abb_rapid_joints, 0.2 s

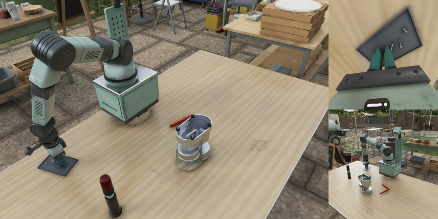R joints 68 60 -24 114 67 22 128, 16 -447 15, 0 0 -100, -100 8 0, 13. Camera 862 -647 848, -54 57 -62, 75 66 -5
MoveAbsJ [68.2,59.9,-23.5,113.5,67.4,22.3,128.1], vmax, fine, tool0;
g_MoveTo 13.1;

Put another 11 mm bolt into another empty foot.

MoveAbsJ [69.2,59.7,-22.3,113.5,66.1,21.3,128.9], vmax, fine, tool0;
